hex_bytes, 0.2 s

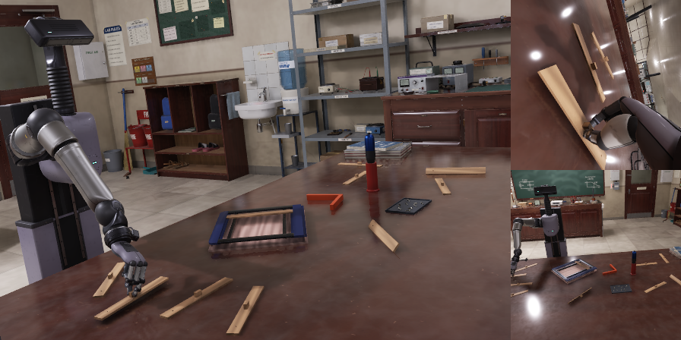R -344 498 1178, -19 94 -29, 79 -3 -61, 0, tips 13 33 104, 14 48 105, 5 38 52, -8 36 47. Base. Camera 526, -2 20 98, 99 11 0

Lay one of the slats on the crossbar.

7747FE663800800800FF1800800800800800800800800800800800800800800800
